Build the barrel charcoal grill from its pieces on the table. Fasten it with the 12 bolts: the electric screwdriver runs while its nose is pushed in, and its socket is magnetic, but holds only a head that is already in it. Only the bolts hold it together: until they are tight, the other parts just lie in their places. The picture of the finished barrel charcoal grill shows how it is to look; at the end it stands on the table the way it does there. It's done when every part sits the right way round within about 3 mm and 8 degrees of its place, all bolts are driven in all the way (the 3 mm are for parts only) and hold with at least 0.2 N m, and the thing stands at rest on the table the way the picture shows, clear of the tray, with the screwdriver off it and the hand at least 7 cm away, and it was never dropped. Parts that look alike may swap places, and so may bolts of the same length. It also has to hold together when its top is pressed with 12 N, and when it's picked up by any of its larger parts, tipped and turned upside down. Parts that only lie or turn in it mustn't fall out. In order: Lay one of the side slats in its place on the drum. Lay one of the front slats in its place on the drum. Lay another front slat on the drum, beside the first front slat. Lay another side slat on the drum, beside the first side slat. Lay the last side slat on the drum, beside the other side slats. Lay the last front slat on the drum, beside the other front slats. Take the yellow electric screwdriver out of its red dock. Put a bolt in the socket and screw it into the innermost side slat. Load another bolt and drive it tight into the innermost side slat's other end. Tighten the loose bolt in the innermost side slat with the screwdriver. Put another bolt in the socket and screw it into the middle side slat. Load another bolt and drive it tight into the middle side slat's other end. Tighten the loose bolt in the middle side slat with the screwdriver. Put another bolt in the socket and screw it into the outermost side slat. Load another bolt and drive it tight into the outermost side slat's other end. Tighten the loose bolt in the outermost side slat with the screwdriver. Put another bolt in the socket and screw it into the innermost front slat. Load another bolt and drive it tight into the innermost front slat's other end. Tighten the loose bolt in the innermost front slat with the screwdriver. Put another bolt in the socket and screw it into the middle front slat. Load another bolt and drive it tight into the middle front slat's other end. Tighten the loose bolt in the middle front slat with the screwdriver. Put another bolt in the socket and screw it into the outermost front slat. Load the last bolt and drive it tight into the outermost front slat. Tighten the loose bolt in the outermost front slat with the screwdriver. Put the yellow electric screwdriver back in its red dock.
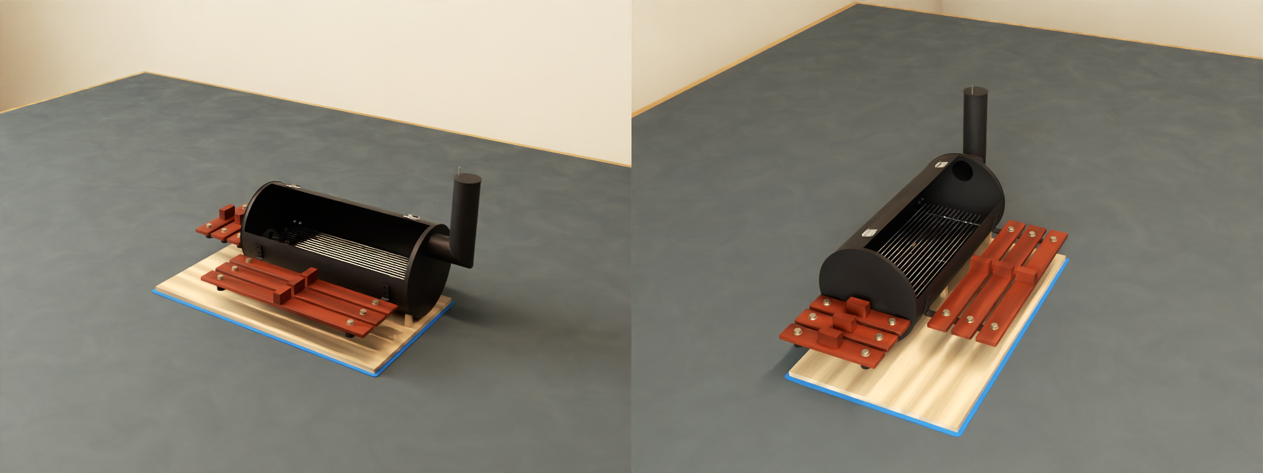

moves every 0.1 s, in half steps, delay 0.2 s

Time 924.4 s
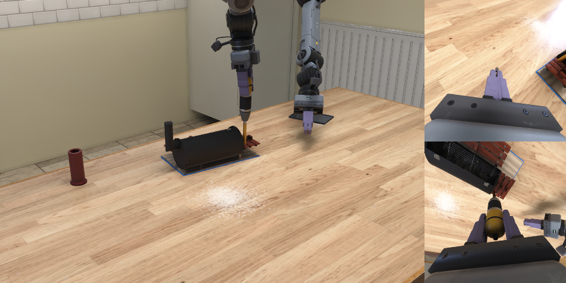C523 R527610608511599496534500594035e459505585 L577649622488561422401502517002e594551728

R500502500
R500498500
R498498499
R498500499
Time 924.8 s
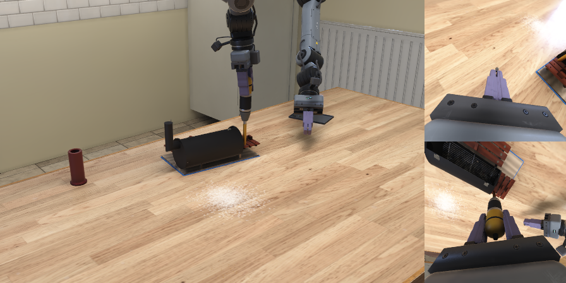C523 R527610608511599496534500594035e459505585 L577649622488561422401502517002e594551728

R500500500
hold
R500500500
hold
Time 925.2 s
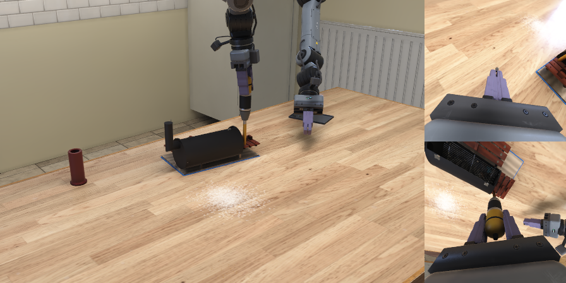C523 R527609608511599496534500594035e458505585 L577649622488561422401502517002e594551728

hold
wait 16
R500498500
R500494500
R500484500
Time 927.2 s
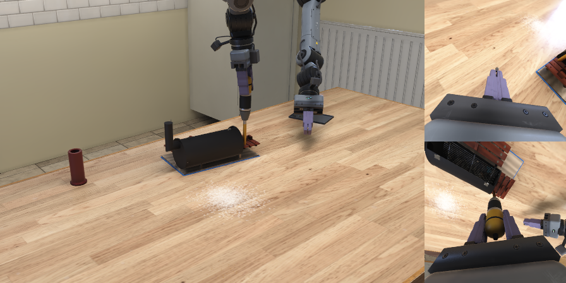C523 R526609608511599496534500594035e458505585 L577649622488561422401502517002e594551728

R504464500
R520452504500498500500
R551452512500490500500
R580460521500482500500e578486498
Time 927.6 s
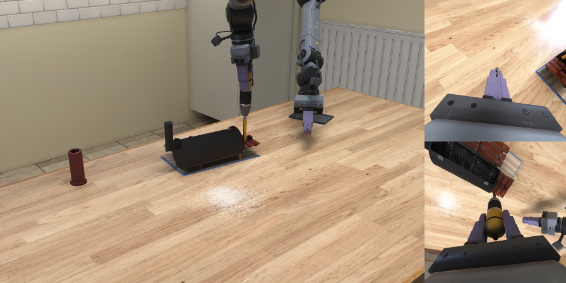C523 R528603608511599495534501594035e459503585 L577649622488561422401502517002e594551728

R598470524500476500500
R602478525500474500500
R602476525500474500500
R601470522499474497500e592482523
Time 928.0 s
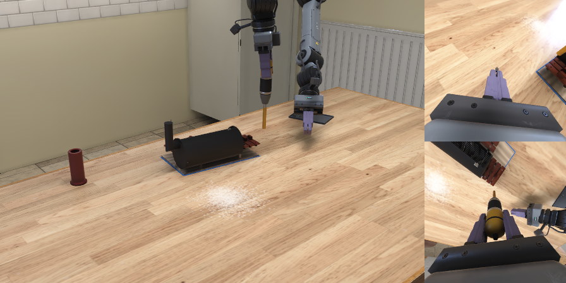C523 R548597614511599498517500598035e478501586 L577649622488561422401502517002e594551729

R601464522499474497500
R594468522500476500500
R580492521500480500500
R561516515499486497500
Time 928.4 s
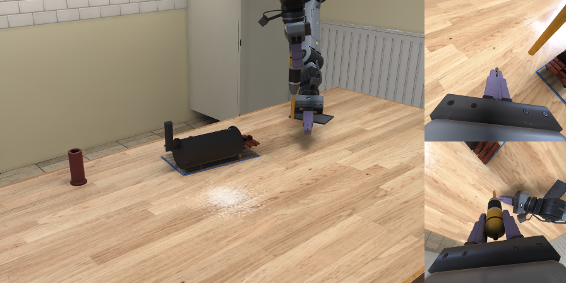C523 R572590619512599500496500600035e498498592 L577649622488561422401502517002e594551728

R531528508
R508528501
R499520497
R498508499
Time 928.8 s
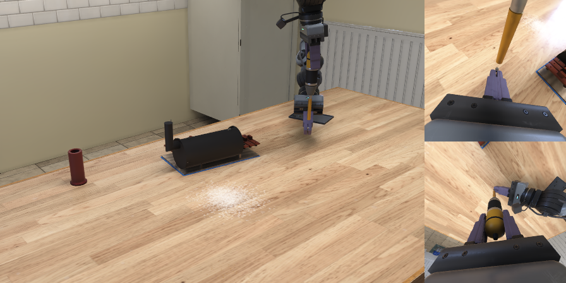C523 R577596621513599500492501600035e505500598 L577649622488561422401502517002e594551728

hold
hold
R501498498
hold
hold
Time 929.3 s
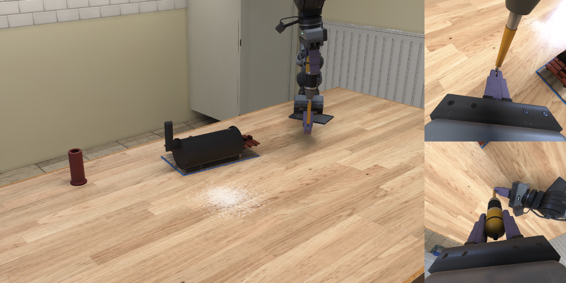C523 R577597621513599500492501600035e505501598 L577649622488561422401502517002e594551728

R500498500
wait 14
R500498500
R500504500
R500510500
R500510500
R500506500 L500498500
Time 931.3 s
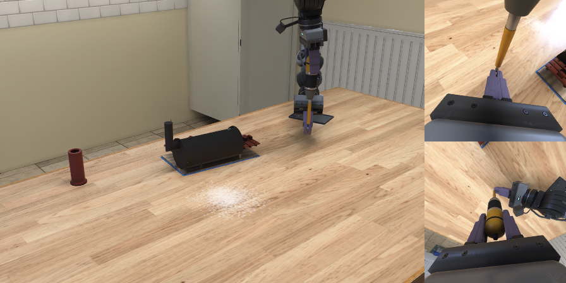C523 R577598621513599500492501600035e505502598 L577649622488561422401502517002e594551728

R500504500
R500504500
R500502500
hold
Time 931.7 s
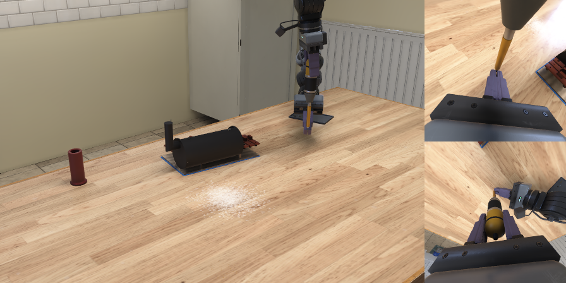C523 R577600621513599500492501600035e505503599 L577649622488561422401502517002e594551728

R501500498 L501498498
hold
R501500503
R499500504 L501498498497500501500
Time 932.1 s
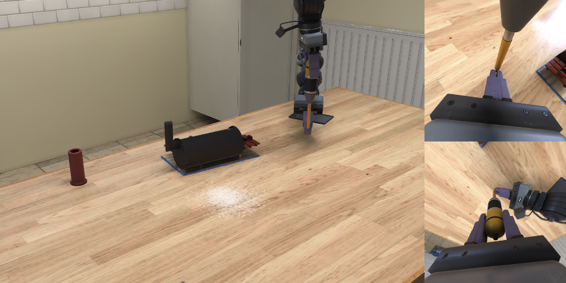C523 R577600621513599500492501600035e505503599 L577649622488561422401502517002e594551728

hold
R496500499502500501500 L500498500
R498500495
R500500496
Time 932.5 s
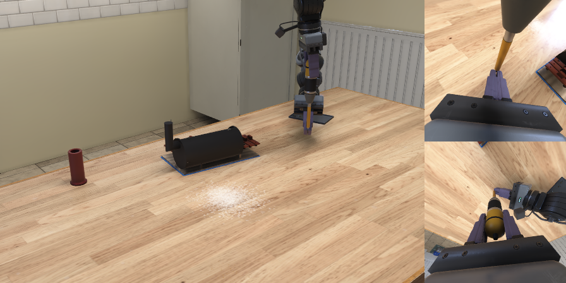C523 R577600621513599500492501600035e505503598 L577649622487561422401501517002e593551728

R501500496
R504500500
hold
hold
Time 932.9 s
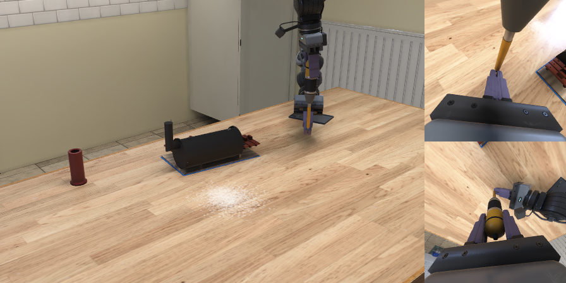C523 R578600621513599501492500600035e505503599 L577649622487561422401501517002e593551728

hold
hold
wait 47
R500500500500494500500
R497500501500482500500e504490500
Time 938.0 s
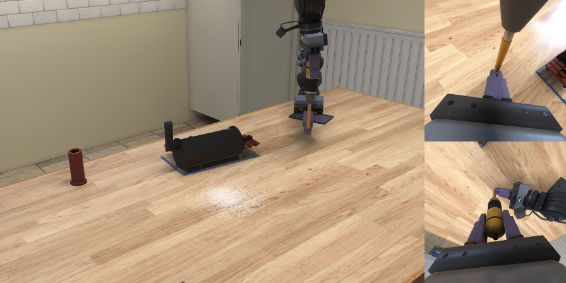C523 R578600621512599501492500600035e505503599 L577649622487561422401501517002e593551728

R497500501500476500500 Le499504504
R497502501500476500500
R499502502499476502500
R499500502499474502500
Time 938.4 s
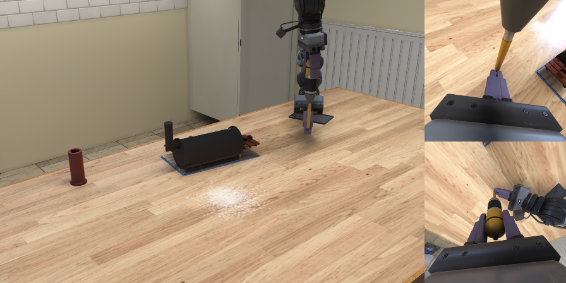C523 R577600621513599503476500597035e505502598 L577649622487561422401501517002e593551729

R500500500500474500500
R498500499500476500500
R500500500499476502500
R500500500499476502500
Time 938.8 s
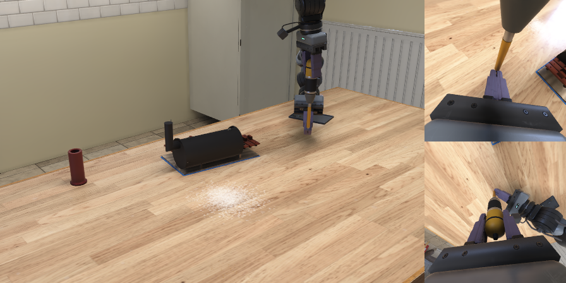C523 R577600621512599505458501591035e506500598 L577649622487561421401501517001e593551729

R500500500500476500500e508488501
R499500502500474500500
R500498500499474502500
R502498501500476500500
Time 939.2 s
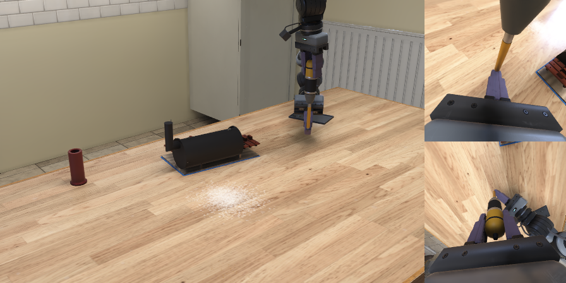C523 R577600621511599507444501583035e508498599 L577649622487561421401501517000e593551729

R500498500500476500500
R498498499500476500500
R500498500500476500500
R500496500499476502500
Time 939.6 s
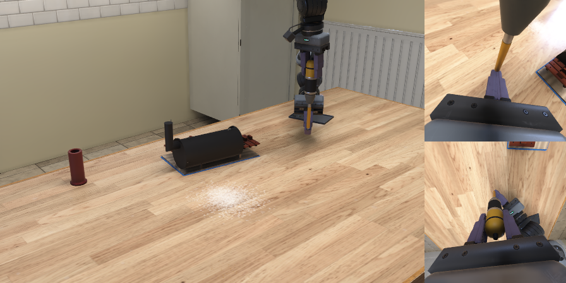C523 R577601621509599508429501570035e509497599 L577649622487560421401501517001e593551729

R500496500499474502500
R500498500500476500500
R498498499500476500500
R498496499500476500500
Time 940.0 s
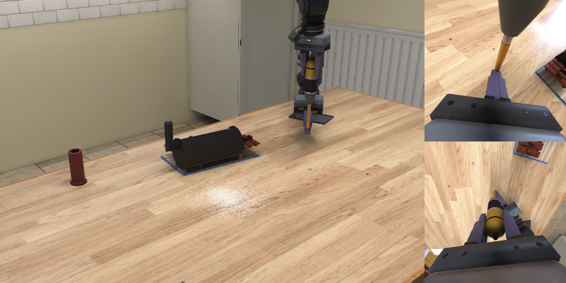C523 R577601621507599510417501555035e511495600 L577649622487560421401501517000e593551729

R500496500499476502500
R500498500499474502500e514486508
R500498500500482500500
R498496499500492500500
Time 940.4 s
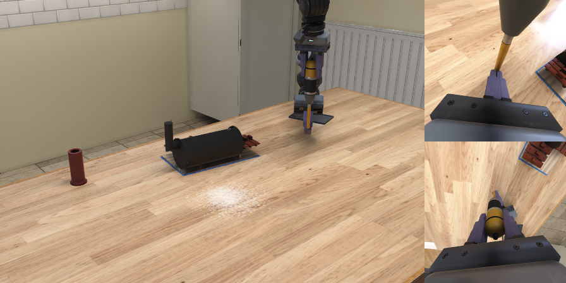C523 R577601621505599511407501536035e512493601 L577649622487560421401501517002e593551729

R500496500499498502500
hold
hold
hold
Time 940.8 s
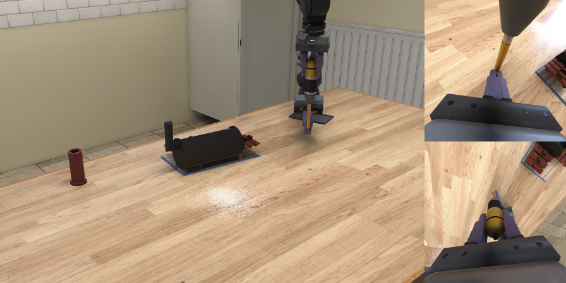C523 R577601621505599511406501533035e513493601 L577649622487560421401501517002e594551729

hold
hold
hold
hold
hold
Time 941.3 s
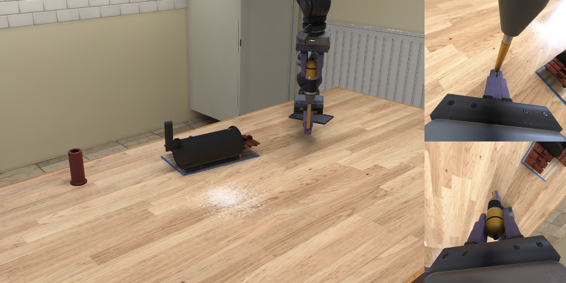C523 R577601621505599511406501533035e513493601 L577649622487560421401501517002e594551729

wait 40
R498498499500502500500
R499498497500508500500
R501498498499514502500
R501498498499524502500
R500498500499532502500
R498500499500534500500
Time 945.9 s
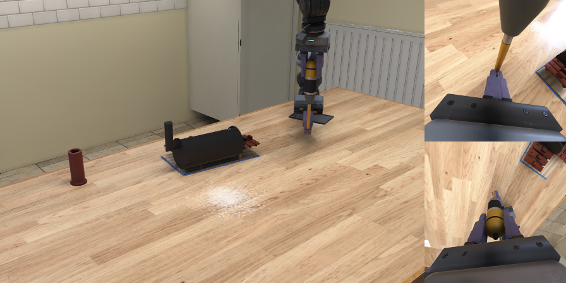C523 R577601621506599511409501541035e512494601 L577649622487560421401501517002e594551729

R501498498500528500500
R501498498499510502500
R500498500499496502500
R500500500500494500500
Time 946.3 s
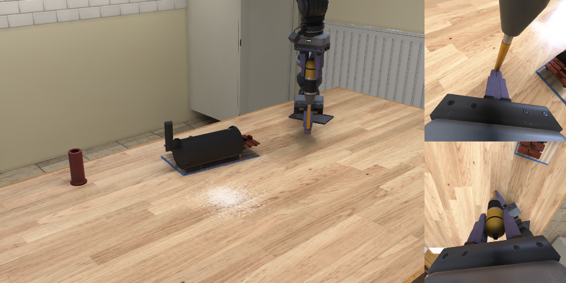C523 R577601621508599509419501559035e510496600 L577649622487561421401501517000e593551729

hold
hold
R499498502499500502500
hold
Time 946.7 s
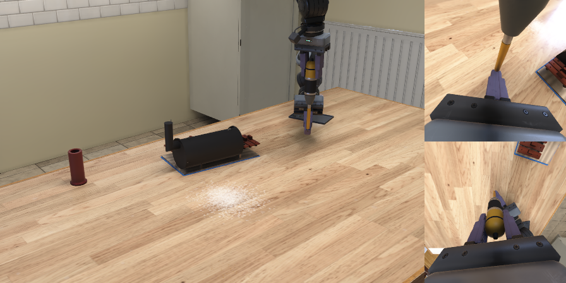C523 R577601620508599510418501557035e510496600 L577649622487561421401501517000e593551729

hold
hold
hold
hold
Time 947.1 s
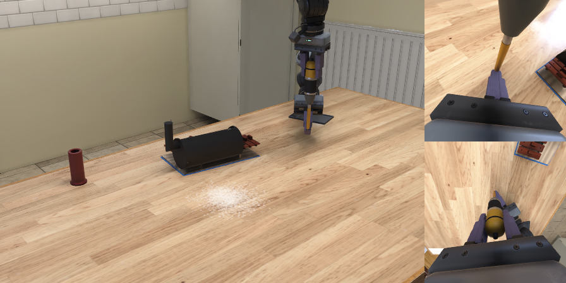C523 R577601621508599509418501557035e510496600 L577649622487561421401501517000e594551729

R500502500502500501500
R500500500
R500498500500500500500
hold
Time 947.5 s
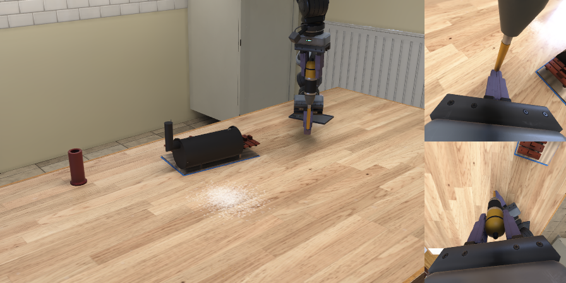C523 R577601621508599510418501557035e510496600 L577649622487561422401501517000e594551729

hold
hold
hold
hold
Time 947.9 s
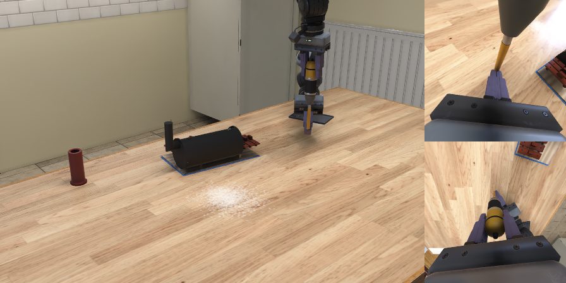C523 R577601621508599509418501557035e510496600 L578649622487561422401501517000e594551729

hold
hold
hold
hold
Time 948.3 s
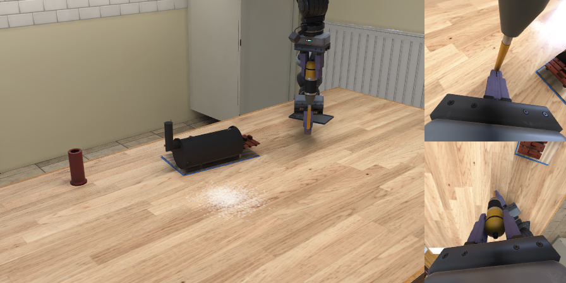C523 R577601621508599509418501557035e510496600 L577649622487561422401501517000e594551729

hold
hold
hold
hold
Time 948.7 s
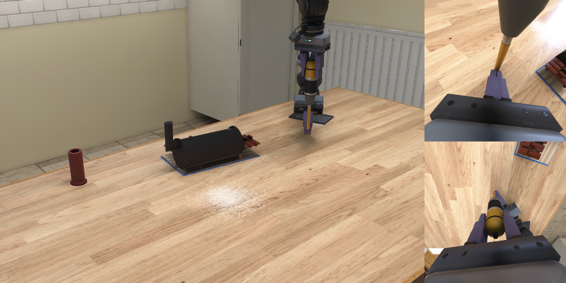C523 R577601621508599509418501557035e510496600 L577649622487561422401501517000e593551729

hold
hold
hold
hold
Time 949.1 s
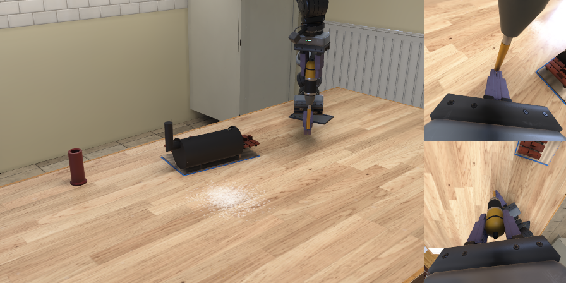C523 R577601621508599509418501557035e510496600 L577649622487561422401501517001e593551729

hold
L501500498500500500514
L501500498500500500508
hold
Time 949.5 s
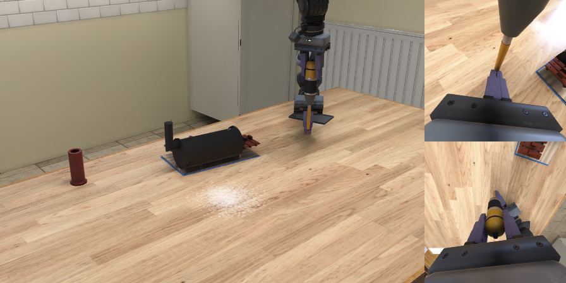C523 R577601621508599509418501557035e510496600 L577649622487561422401501517001e593551729

hold
R502490501 L501500509
R498468499 L507500531
R490450498500506500500e488466482 L511500560504500500500
